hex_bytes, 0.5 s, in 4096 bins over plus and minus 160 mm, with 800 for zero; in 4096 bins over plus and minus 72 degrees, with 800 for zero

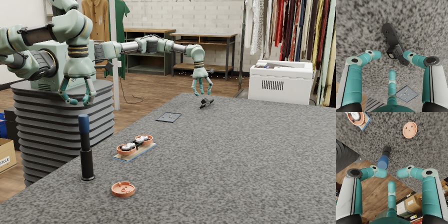R -268 285 1003, 0 100 0, -23 0 -97, 25, tips 0 -21 133, 18 10 133, -18 10 132. L 205 476 1921, 15 98 -12, 85 -20 -49, 57, tips 0 37 146, 31 -18 146, -31 -18 146. Base. Camera 555, 0 30 96, 100 0 0

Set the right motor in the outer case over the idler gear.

800800800800800800D2A8008008008008008008008008007E372A8515AF81184297880081D80482F7E180A7D17E380A800800800
